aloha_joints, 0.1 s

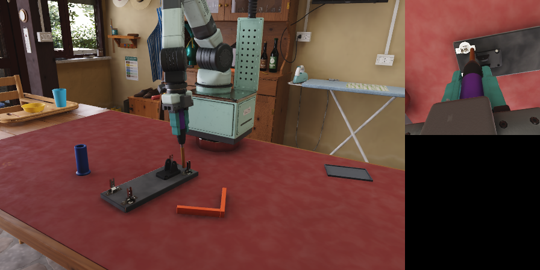R joints 13 31 24 130 -17 21 -57, 361 46 935, 1 12 -99, 99 -16 -1, 30. Camera 1125 572 1240, -82 -47 -33, -51 86 2
[0.223, 0.538, 0.426, 2.265, -0.290, 0.363, -1.002, 0.32]

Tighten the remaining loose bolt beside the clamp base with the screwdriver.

[0.291, 0.548, 0.466, 2.273, -0.273, 0.349, -1.050, 0.00]
